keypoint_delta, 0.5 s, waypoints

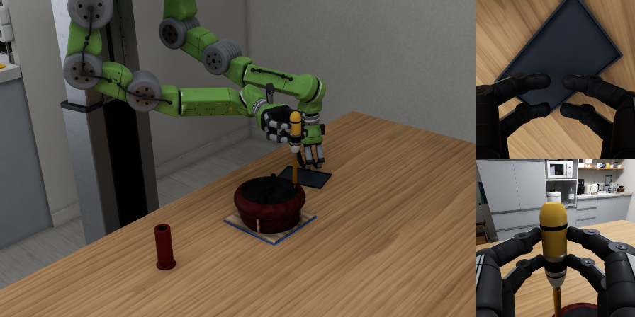R 117 619 1435, 43 0 -90, -90 0 -43, 22, tips 18 -20 145, 18 18 144, -18 18 144, -18 -20 145. L 181 848 1684, 0 100 0, -27 0 96, 10, tips 18 13 130, 18 -13 130, -18 -13 130, -18 13 131. Base. Camera 883, -2 43 90, 100 4 0

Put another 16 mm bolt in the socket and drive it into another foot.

R499505501488500493514500505t500526488i499463479m499463479r499540477 L500500500498500504501500496t500500500i500500500m500500500r500501500 B500500500
